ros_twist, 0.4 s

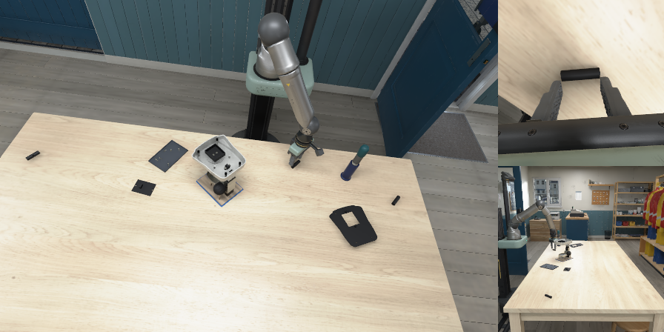R 456 148 794, 0 0 -100, 77 -64 0, 48. Base. Camera 1214 -102 1788, -57 4 -82, -7 99 9

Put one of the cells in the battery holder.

twist: {linear: {x: 0.037, y: 0.044, z: 0.030}, angular: {x: 0.00, y: 0.00, z: -0.02}}
gripper: {position: 0.068}
cmd_vel: {linear: {x: 0.000, y: 0.000}, angular: {z: 0.000}}
